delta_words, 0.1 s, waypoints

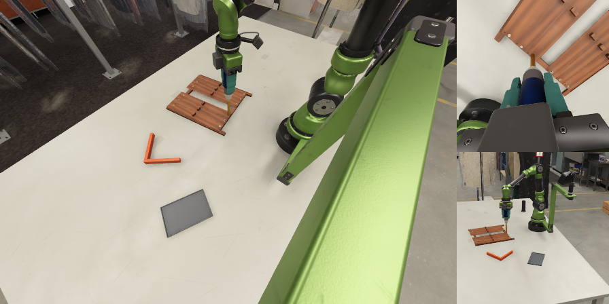R 0 366 468, 0 100 -2, -40 2 92, 34. Camera 528, 0 88 48, 100 0 0

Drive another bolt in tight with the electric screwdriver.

R down 2 tipaway 0 close 33
